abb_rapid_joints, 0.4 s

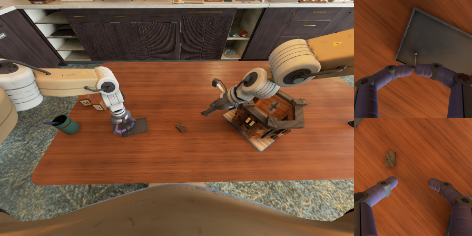R joints 116 32 -126 119 -38 -10 -144, 432 -140 182, 35 35 -87, 71 -71 0, 48, tips 0 -33 146, 0 32 146. L joints 88 25 -113 80 -72 2 -79, 403 273 33, -8 9 -99, 70 -71 -12, 2, tips 0 10 129, 0 -9 129. Torso joints 497. Base. Head 0 55. Camera 94 0 595, 57 0 -82, 0 -100 0
T_ROB_R: MoveAbsJ [115.7,32.0,-125.7,118.6,-37.7,-10.1,-143.6], vmax, fine, tool0;
T_ROB_R: g_MoveTo 48.1;
T_ROB_R: Set_thumb [0.0,-32.6,145.6];
T_ROB_R: Set_index [0.0,32.1,146.2];
T_ROB_L: MoveAbsJ [87.5,24.7,-113.0,80.2,-72.0,1.7,-79.3], vmax, fine, tool0;
T_ROB_L: g_MoveTo 2.4;
T_ROB_L: Set_thumb [0.0,10.5,129.3];
T_ROB_L: Set_index [0.0,-8.5,129.3];
Set_torso [497.3];
Set_base [0.0,0.0,0.0];
Set_head [0.0,55.1];

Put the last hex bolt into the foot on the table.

T_ROB_R: MoveAbsJ [115.7,31.9,-125.7,118.6,-37.8,-10.1,-143.5], vmax, fine, tool0;
T_ROB_R: g_MoveTo 48.5;
T_ROB_R: Set_thumb [0.0,-32.7,145.6];
T_ROB_R: Set_index [0.0,32.6,146.2];
T_ROB_L: MoveAbsJ [86.9,25.9,-112.8,81.1,-70.4,0.6,-79.5], vmax, fine, tool0;
T_ROB_L: g_MoveTo 6.0;
T_ROB_L: Set_thumb [0.0,12.0,130.2];
T_ROB_L: Set_index [0.0,-10.5,130.6];
Set_base [0.0,0.2,0.0];
Set_head [0.1,55.1];
